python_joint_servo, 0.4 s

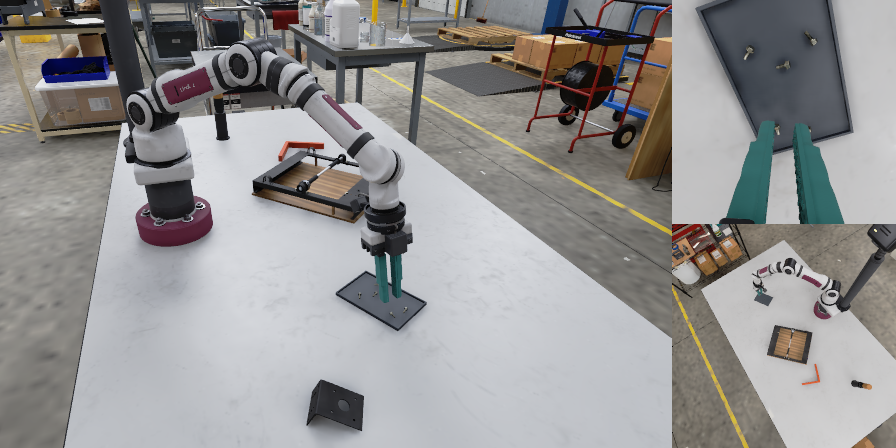R joints 49 60 64 -17 55 21, 362 -431 44, 8 -14 -99, 99 12 6, 15. Camera 53 -998 575, 29 81 -52, 94 -33 1
arm.servo_j([0.860, 1.047, 1.109, -0.294, 0.962, 0.361])
arm.gripper.move(0.015)

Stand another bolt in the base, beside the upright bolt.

arm.servo_j([0.848, 1.041, 1.118, -0.298, 1.001, 0.652])
